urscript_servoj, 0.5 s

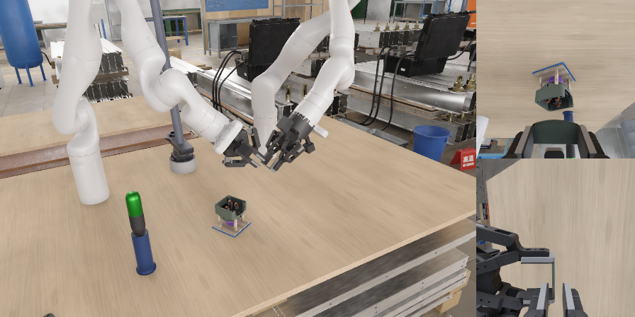R joints 36 30 10 110 -75 45 31, 424 84 194, 0 70 -71, 0 -71 -70, 14. L joints -40 40 -53 119 -26 33 -73, 425 138 174, 1 -70 -71, 100 1 0, 43. Camera 1184 -330 605, -82 39 -43, 45 89 -3
servoj([0.6219, 0.5170, 0.1781, 1.9223, -1.3143, 0.7914, 0.5452]) # right
rq_move(214) # right
servoj([-0.7039, 0.6976, -0.9246, 2.0709, -0.4488, 0.5837, -1.2712]) # left
rq_move(126) # left

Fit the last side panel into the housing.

servoj([0.6508, 0.5364, 0.1953, 1.9154, -1.3424, 0.7880, 0.5574]) # right
servoj([-0.7059, 0.6967, -0.9255, 2.0722, -0.4492, 0.5836, -1.2707]) # left
rq_move(143) # left
